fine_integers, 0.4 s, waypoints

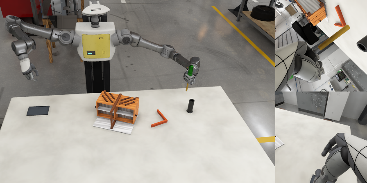R 524 -399 295, -8 42 -91, 99 -4 -10, 24, tips 15 23 122, 17 79 123, 7 47 80, -11 44 71. L 601 673 242, 98 16 -8, -15 98 10, 0, tips 23 -65 115, 22 -42 71, 6 -40 72, -10 -39 64. Base. Camera 2077 -5 1333, -78 15 -60, 15 99 5
52364,-39904,29517,-20065,-18883,-3324,2376,1515,2283,12196,1708,7894,12342,671,4664,8026,-1054,4392,7092,60135,67347,24153,-529,16507,1998,0,2273,-6517,11471,2183,-4228,7079,583,-4020,7186,-1049,-3889,6422,0,0,0

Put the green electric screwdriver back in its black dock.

52375,-39917,29509,-20057,-18875,-3335,2372,1575,2269,12203,1711,7895,12338,669,4665,8035,-1052,4392,7100,68492,69042,23622,-534,16570,1989,0,2454,-7116,10965,2255,-4936,6089,569,-5016,6433,-1136,-4599,5730,-5,-6,0
